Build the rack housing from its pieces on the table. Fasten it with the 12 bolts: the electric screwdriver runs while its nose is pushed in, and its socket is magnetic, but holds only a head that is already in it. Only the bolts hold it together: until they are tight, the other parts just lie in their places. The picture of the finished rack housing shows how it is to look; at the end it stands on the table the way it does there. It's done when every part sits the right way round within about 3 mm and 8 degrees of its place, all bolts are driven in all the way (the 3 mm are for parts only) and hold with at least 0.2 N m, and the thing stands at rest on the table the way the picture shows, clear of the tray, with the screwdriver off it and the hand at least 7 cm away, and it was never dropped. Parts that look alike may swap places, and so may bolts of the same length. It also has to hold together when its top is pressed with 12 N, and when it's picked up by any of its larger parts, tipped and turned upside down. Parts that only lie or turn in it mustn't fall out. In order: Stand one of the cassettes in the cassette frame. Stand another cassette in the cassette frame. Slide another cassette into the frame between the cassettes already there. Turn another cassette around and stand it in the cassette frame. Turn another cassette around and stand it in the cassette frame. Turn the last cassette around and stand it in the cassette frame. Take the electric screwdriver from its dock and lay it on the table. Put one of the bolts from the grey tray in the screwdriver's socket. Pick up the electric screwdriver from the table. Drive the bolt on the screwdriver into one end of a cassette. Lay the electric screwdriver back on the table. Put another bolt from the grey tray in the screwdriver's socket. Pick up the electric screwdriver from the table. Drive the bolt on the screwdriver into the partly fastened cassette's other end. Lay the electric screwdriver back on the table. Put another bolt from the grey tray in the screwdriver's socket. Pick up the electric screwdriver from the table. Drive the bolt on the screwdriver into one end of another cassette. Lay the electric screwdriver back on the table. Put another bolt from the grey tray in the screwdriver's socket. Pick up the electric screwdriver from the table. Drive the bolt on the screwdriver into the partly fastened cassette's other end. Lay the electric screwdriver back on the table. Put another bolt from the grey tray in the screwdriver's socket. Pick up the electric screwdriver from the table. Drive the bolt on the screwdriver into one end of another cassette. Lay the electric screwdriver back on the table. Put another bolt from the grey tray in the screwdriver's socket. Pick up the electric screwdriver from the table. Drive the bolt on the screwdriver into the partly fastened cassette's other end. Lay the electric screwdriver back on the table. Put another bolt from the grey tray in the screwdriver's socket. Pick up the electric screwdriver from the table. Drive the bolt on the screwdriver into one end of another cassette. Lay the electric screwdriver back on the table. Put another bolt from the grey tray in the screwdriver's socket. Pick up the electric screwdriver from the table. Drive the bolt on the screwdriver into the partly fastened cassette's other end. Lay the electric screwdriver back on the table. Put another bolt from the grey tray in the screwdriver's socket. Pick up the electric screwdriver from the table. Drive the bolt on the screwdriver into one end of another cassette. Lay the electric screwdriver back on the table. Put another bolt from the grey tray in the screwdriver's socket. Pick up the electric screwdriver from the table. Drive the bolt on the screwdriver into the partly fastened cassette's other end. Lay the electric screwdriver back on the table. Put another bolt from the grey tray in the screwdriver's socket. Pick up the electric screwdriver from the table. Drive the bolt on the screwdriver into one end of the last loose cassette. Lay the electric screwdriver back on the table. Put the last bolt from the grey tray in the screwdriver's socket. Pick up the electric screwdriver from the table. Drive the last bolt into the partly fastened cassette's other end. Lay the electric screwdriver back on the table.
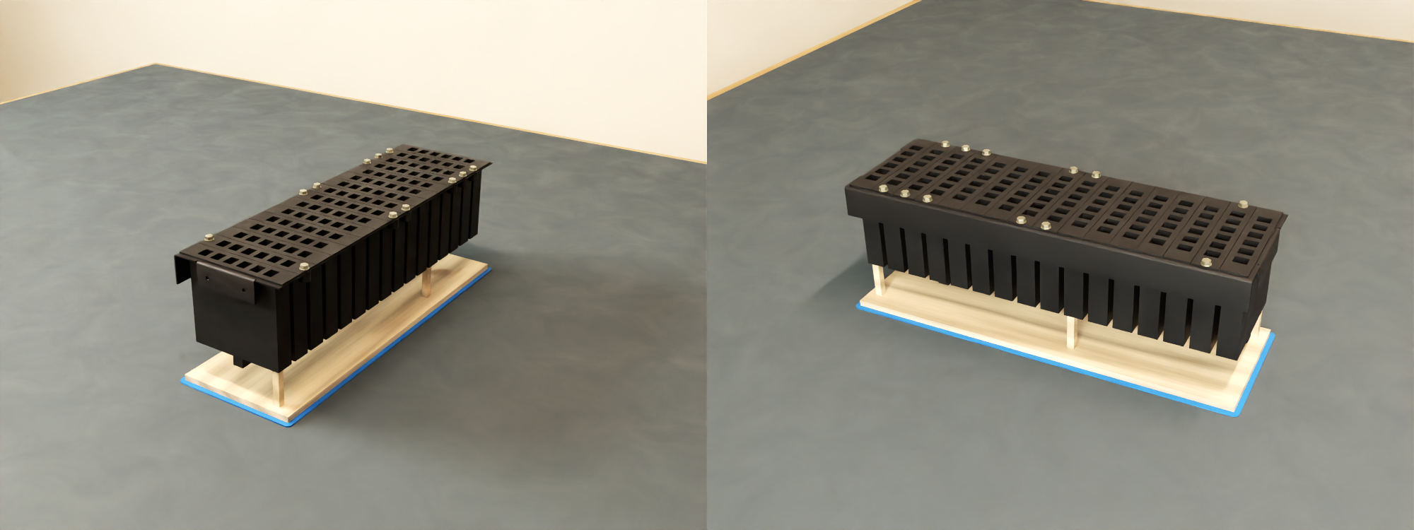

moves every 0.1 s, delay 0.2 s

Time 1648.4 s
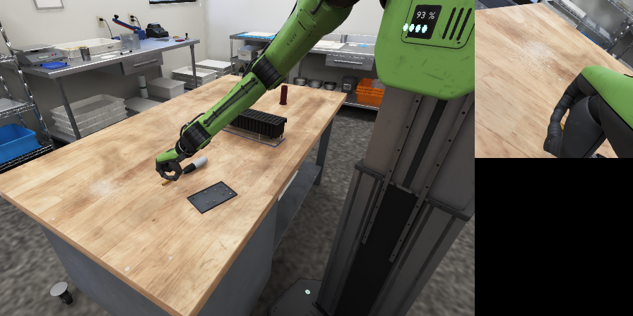C533 R440637431491600499410492543000t518539606i519551608m507545564r490542557e523549445

hold
R498501503500502500500
R496504507500505500500
R493507512499509501500
R490509516498512501500
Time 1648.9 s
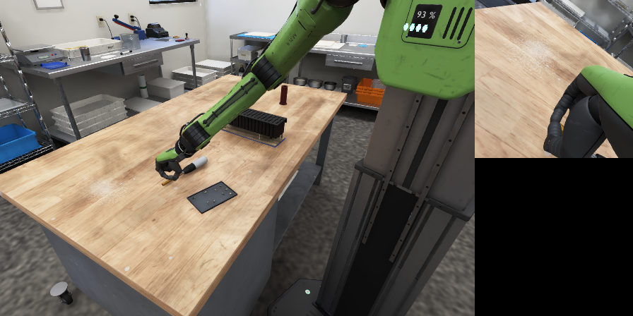C533 R439638432491600499411492545000t518539606i519551608m507545564r490542557e523550445

R489510517498514501500
R490510516498514501500
R493509513499512500500
R496508510499511500500
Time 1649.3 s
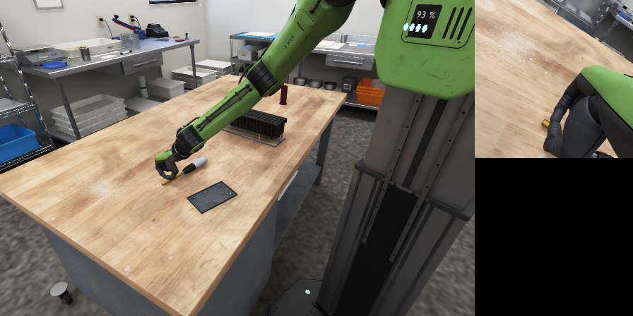C533 R435642439489599498421493560000t518539606i519551608m507545564r490542557e520553440

R497505507499508500500
R498503505499505501500
R499501503500503500500
R500500501
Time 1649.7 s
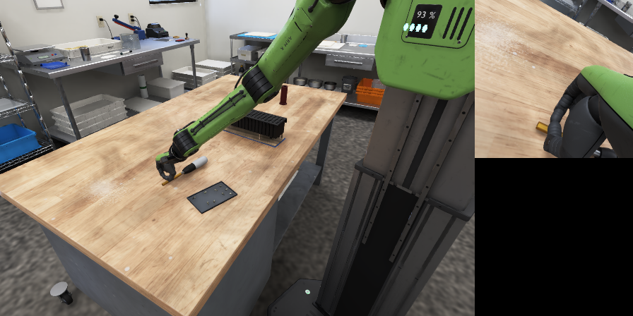C533 R433645443489599498430494571000t518539606i519551608m507545564r490542557e516555434

hold
hold
hold
hold
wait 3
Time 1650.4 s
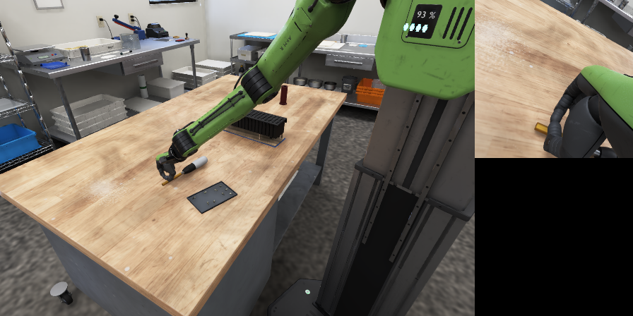C533 R433646443489599498431494572000t518539606i519551608m507545564r490542557e516556433

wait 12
R500500499499501501500
R497500498
R495501496498502502500
R493502494497503502500
R492502493497504502500
R492503493497503501500
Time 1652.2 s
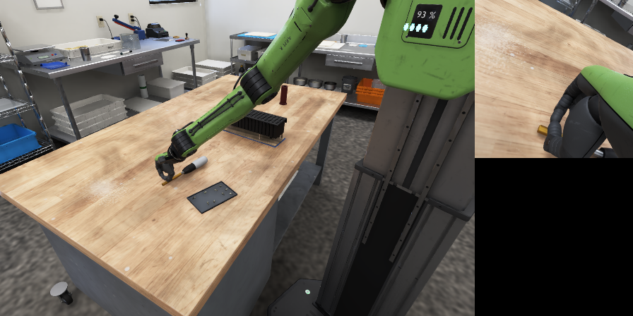C533 R432646442487599496432494573000t517539606i519551608m507545564r490542557e515556432

R494505494
R495507495498501500500
R496507495
R497507496499500499500
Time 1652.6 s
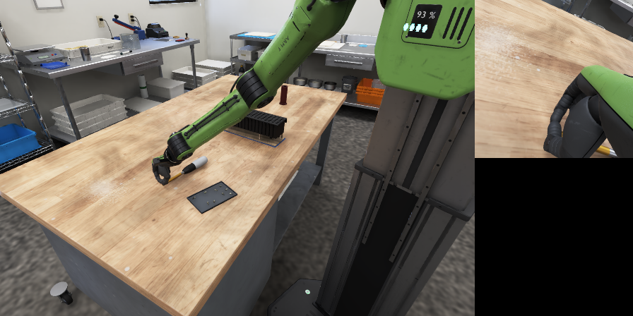C533 R429648439486599492435496576000t517539606i519551608m507545564r490542557e512557427

R499507499
R501505501
R502503502
R503502502500500500500
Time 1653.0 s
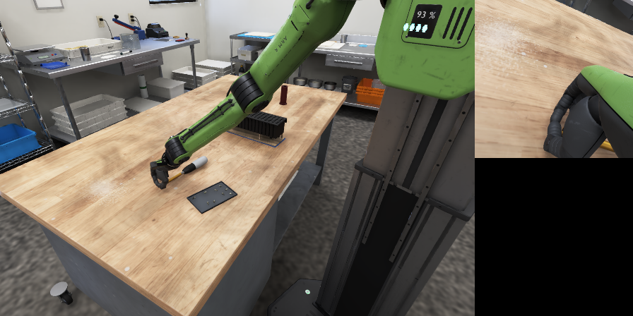C533 R427651438487599491436499577000t517539606i519551608m507545564r490542557e508558422

hold
R501499501
R501499502
hold
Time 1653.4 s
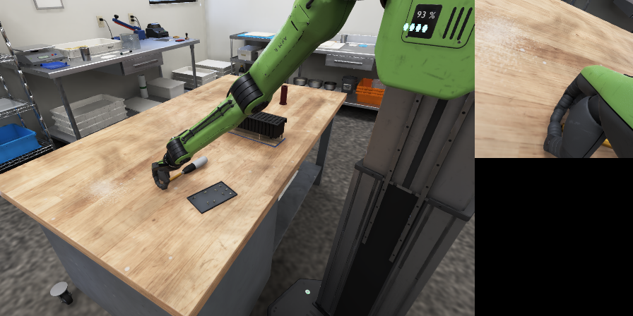C533 R428652439487599490436499577000t517539606i519551608m507545564r490542557e508558422

R501500501
R500500501501500499500
R500500502
R500500502501500499500i501497498
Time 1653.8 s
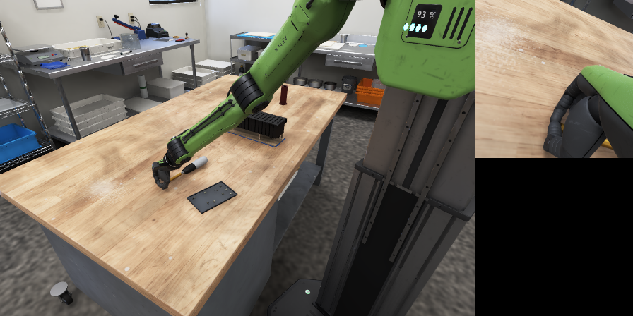C533 R428652439487599490436499577000t518539606i519551608m507545564r490542557e509558423

hold
R501499501501500499500
R502498501502500499500
R502498500502500498500
